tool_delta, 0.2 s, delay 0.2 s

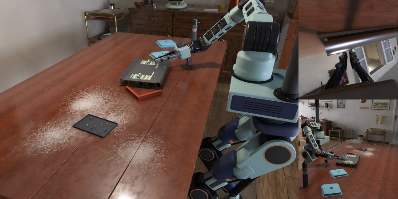R 49 494 1341, -94 28 -21, 22 0 -98, 10. Base. Camera 554, 0 49 87, 100 0 0

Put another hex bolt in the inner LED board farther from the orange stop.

R449529535484507484500 B500500500
